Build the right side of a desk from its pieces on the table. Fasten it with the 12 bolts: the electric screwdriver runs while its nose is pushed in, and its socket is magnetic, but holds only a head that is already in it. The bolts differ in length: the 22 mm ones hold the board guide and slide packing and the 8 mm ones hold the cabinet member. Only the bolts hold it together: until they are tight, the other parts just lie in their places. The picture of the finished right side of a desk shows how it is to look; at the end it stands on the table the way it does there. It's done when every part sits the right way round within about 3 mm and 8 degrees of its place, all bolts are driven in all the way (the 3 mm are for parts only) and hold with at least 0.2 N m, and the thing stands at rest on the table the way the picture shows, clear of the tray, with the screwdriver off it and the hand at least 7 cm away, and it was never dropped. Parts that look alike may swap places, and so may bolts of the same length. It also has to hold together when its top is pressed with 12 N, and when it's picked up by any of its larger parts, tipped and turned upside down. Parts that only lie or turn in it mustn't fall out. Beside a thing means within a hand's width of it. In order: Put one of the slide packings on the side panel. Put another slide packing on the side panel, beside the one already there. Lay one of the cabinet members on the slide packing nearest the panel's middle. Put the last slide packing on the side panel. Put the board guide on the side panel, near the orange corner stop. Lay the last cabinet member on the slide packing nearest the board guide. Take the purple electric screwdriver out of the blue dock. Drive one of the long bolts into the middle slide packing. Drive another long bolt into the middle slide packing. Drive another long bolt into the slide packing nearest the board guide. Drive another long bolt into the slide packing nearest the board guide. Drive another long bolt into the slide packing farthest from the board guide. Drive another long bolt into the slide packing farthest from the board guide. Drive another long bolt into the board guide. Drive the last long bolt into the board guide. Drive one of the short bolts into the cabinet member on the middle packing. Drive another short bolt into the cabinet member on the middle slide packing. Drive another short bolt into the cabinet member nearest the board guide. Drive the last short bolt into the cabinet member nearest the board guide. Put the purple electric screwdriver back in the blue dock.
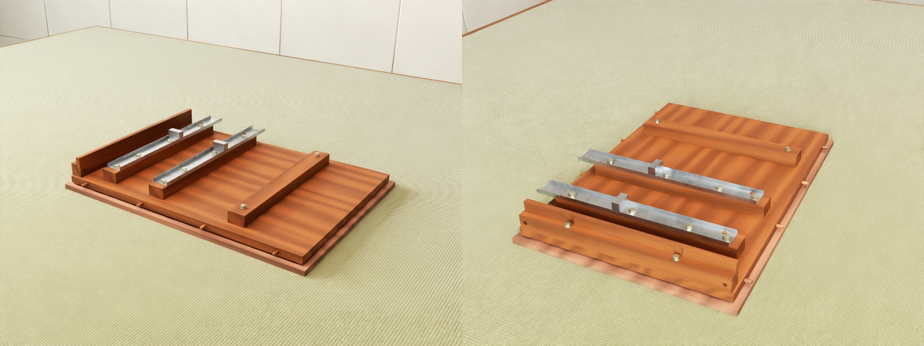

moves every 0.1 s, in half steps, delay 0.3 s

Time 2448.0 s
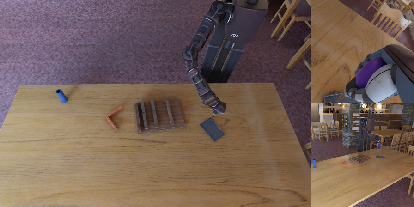C559 R597758394500599516599501490022t513521604i520554604m506557605r492536547l482535543e551700448

Re498466488
Re500472490
hold
hold
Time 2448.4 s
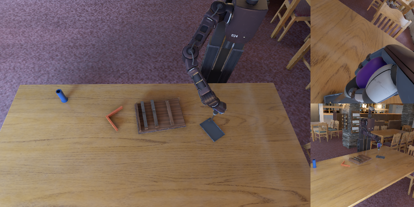C559 R597758394500599516600502490022t513521604i520554604m506557605r492536547l482535543e550694446

hold
hold
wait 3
Rt501515496
hold
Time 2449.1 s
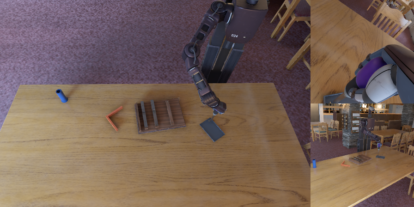C559 R597758394500599516599501490022t513521604i520554604m506557605r492536547l482535543e551692445

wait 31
R502498502
R500500504
R496500504
R494500506
R494502506
R494502508
R496502506m499492497
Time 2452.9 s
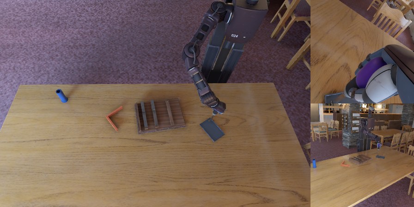C559 R596758395500599516599501490022t513521604i520554604m506557605r492536547l482535543e550692445

R498502504
R502504502
R502504502
hold
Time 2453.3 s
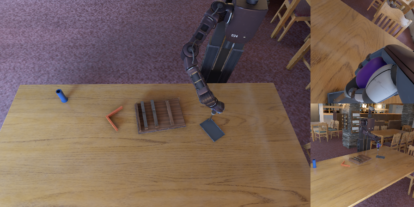C559 R595759396500599516599501490022t513521604i520554604m505557605r492536547l482535543e549693446

R502500502
R502500502
R502502502
hold
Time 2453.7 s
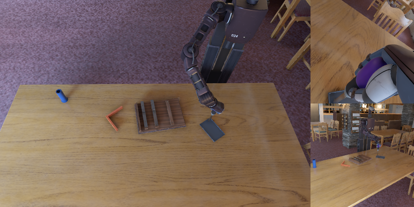C559 R595760396500599516599501490022t513521604i520554604m505557605r492536547l482535543e549693446

R504500502
R504500502
R504502502
R502496502
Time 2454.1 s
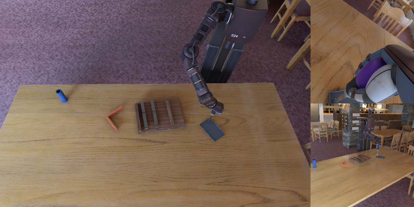C559 R595761396500599516599501490022t513521604i520554604m505557605r492536547l482535543e549694446

hold
hold
hold
hold
hold
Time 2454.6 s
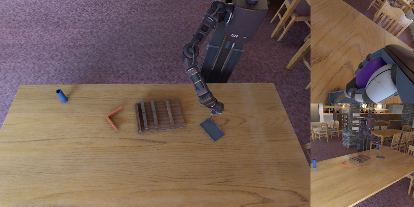C559 R595761396500599516599501490022t513521604i520553604m505557605r492536547l482535543e549694446

hold
hold
hold
hold
hold
hold
Rt500515496
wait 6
Ri498494498
hold
hold
hold
hold
R502498500
hold
R504500502
R504500502
R502496502i500494498m501493498
